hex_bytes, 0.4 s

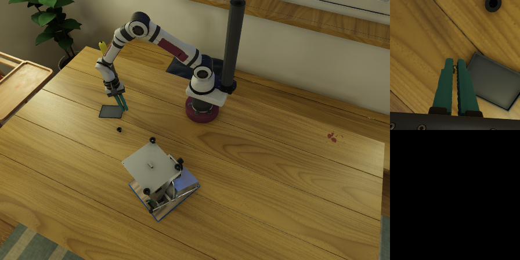R -354 1010 807, 18 97 -19, -95 12 -29, 6. Camera 1054, 0 83 56, 100 1 0

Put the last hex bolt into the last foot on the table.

A17724840863B82875FFD
